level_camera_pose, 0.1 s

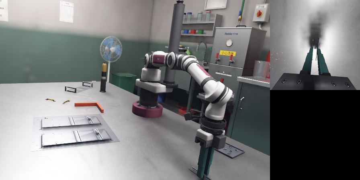R 242 359 556, 0 100 0, 83 0 55, 15. Camera 376, 2 22 98, 100 -10 0
R561590389500600500583500555015

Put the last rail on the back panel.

R561590389500600500583500555011
